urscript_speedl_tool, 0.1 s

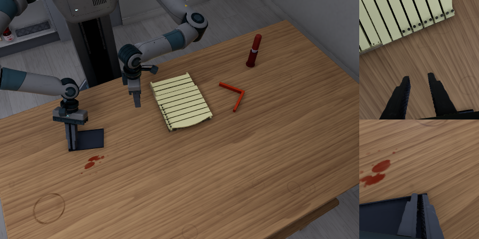R -436 1113 627, -8 87 -49, -99 0 16, 8. L -164 1018 799, 0 100 0, 13 0 -99, 36. Base. Camera 1133, 2 82 57, 100 -2 0

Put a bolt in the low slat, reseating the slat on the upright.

speedl(in_tool([-0.004, 0.002, 0.009, 0.00, 0.00, 0.00]), a=5) # right
rq_move(245) # right
speedl(in_tool([0.000, 0.000, 0.000, 0.00, 0.00, 0.00]), a=5) # left
rq_move(183) # left
set_base([0.000, 0.000, 0.00])
